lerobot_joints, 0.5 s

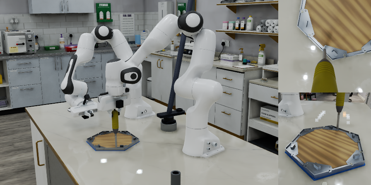R joints -36 28 30 141 62 69 19, 430 -213 106, -20 95 -25, 98 21 0, 2. L joints -23 -16 57 151 24 39 -60, 420 137 203, 1 -3 -100, -96 -28 0, 34. Camera 1062 1658 707, -45 -86 -23, -89 46 -2
{"right_j1.pos": -36.2, "right_j2.pos": 27.8, "right_j3.pos": 30.5, "right_j4.pos": 141.4, "right_j5.pos": 61.5, "right_j6.pos": 68.8, "right_j7.pos": 19.3, "right_grip.pos": 2, "left_j1.pos": -23.2, "left_j2.pos": -16.4, "left_j3.pos": 56.7, "left_j4.pos": 150.8, "left_j5.pos": 24.4, "left_j6.pos": 39.2, "left_j7.pos": -60.1, "left_grip.pos": 42}

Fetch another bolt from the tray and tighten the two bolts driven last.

{"right_j1.pos": -36.2, "right_j2.pos": 27.8, "right_j3.pos": 30.5, "right_j4.pos": 141.4, "right_j5.pos": 61.5, "right_j6.pos": 68.8, "right_j7.pos": 19.3, "right_grip.pos": 0, "left_j1.pos": -23.1, "left_j2.pos": -16.4, "left_j3.pos": 56.6, "left_j4.pos": 150.8, "left_j5.pos": 24.6, "left_j6.pos": 39.2, "left_j7.pos": -60.2, "left_grip.pos": 34}
